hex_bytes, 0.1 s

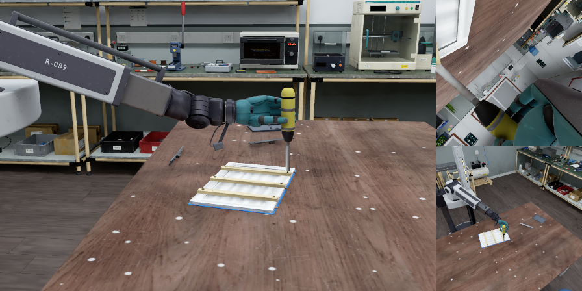R 175 252 1187, 80 -5 -60, 60 7 80, 27, tips 14 23 122, 20 65 123, 3 64 123, -13 64 120, -28 61 108. Base. Camera 1165, 0 26 97, 100 0 0

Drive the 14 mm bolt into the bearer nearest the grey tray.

800800800800800800DDD800800800800800800800800800800800800800800800800800800
